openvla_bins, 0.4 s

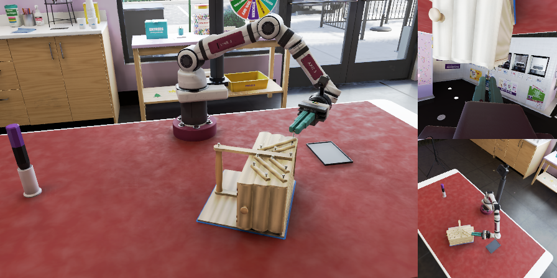R 236 -28 924, -60 47 -64, 79 28 -54, 6. Camera 570, -2 -89 -45

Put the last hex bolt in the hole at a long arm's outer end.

128 130 129 127 128 129 0
